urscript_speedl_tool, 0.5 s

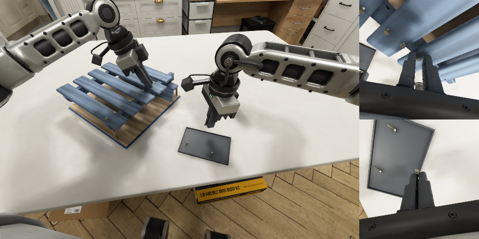R 92 351 294, -7 100 -2, -24 0 97, 2. L -103 300 422, 36 93 2, -7 1 100, 12. Base. Head 11 49. Camera 407, 0 75 66, 100 0 0

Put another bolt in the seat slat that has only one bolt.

speedl(in_tool([0.036, 0.049, -0.028, -0.02, 0.66, 0.12]), a=5) # right
rq_move(255) # right
speedl(in_tool([-0.017, 0.001, -0.043, 0.00, 0.00, 0.00]), a=5) # left
rq_move(227) # left
set_base([0.000, 0.000, 0.000])
set_head([0.00, 0.00])
